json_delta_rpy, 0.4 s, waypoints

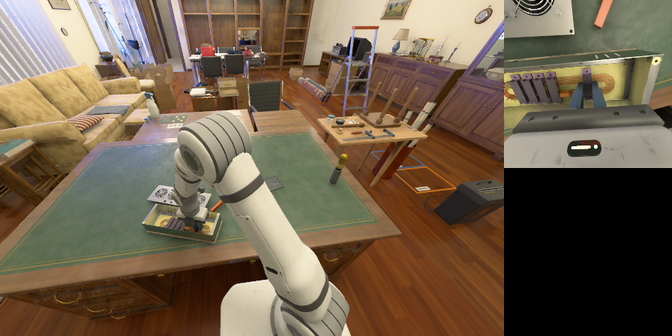R 412 328 32, 0 1 -100, -28 -96 0, 15. Base. Camera 7 140 709, 74 -9 -66, -12 -99 0

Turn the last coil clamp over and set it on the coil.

{"arm": {"position": {"x": -1.9, "y": -0.3, "z": -1.3}, "grip": 0.00}, "base": {"forward": 0.2, "left": 0.0, "turn_left": 0.0}}
